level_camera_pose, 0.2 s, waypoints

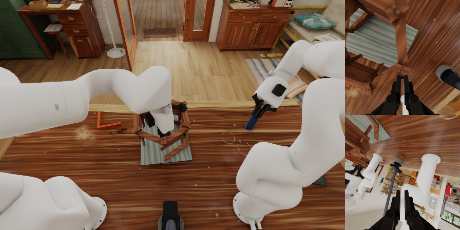R 353 522 450, -56 51 -65, 83 36 -43, 8. L -40 553 377, 0 100 0, 53 -1 -85, 6. Camera 804, 0 77 64, 100 0 0
R588631362444551435583536457008 L490638344500600500553499415006

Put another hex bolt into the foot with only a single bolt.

R605632358457564436588545486008 L489643344500600500553500415000
